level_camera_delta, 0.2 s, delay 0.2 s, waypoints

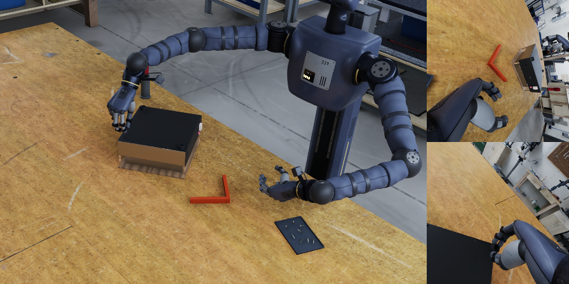R -239 992 1572, 0 100 0, -45 0 -89, 15, tips 15 32 124, 24 62 125, 6 62 126, -10 43 56, -22 42 50. L 258 1057 1435, -22 5 97, 75 -63 20, 40, tips 15 -19 125, 23 -74 125, 7 -75 126, -10 -40 66, -21 -39 59. Base. Camera 1152, 4 55 84, 100 -6 0

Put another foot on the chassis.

R500500500500500501485t500508498i499497499m500495498r500500500l500500500 L527508501471518512499t500500500i501500500m500500500r500500500l500500500 B500500500
